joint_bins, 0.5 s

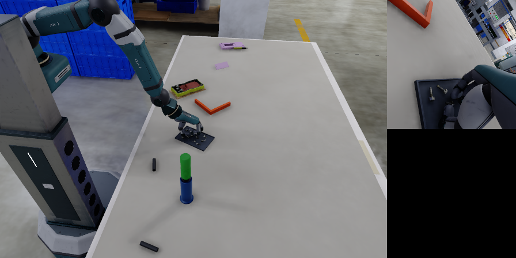R joints 89 68 92 -20 -15, 73 -606 763, -16 -8 -98, 22 -97 4, 7, tips 17 31 106, 18 63 108, 6 44 74. Torso joints 710. Base. Camera -763 -732 1551, 74 10 -66, 14 -99 0

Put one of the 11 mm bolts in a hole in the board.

128 129 127 128 128 21 128 127 128 128 128 128 128 128 128 128 128 128 128
